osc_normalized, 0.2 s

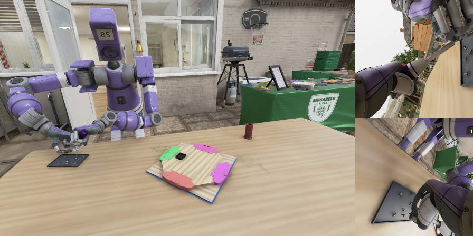R 455 -221 40, 63 30 -71, -68 66 -32, 0, tips 17 40 106, 20 50 107, 6 44 67, -10 41 59. L 563 -126 105, 83 -6 -56, -31 78 -55, 0, tips 36 -63 102, 20 -35 71, 5 -35 70, -9 -31 65. Base. Camera 1214 188 464, -92 17 -36, 19 98 -3

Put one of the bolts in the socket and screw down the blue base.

[-0.012, -0.027, -0.028, 0.000, 0.000, 0.000, 1.00, 0.000, 0.000, 0.000, 0.000, 0.000, 0.000, 0.000, 0.000, 0.000, 0.000, 0.000, 0.000, 0.000, 0.000, 0.000, 0.000, 0.000, 0.000, 1.00, 0.000, 0.000, 0.000, 0.000, 0.000, 0.000, 0.000, 0.000, 0.000, 0.000, 0.000, 0.000, 0.000, 0.000, 0.000]
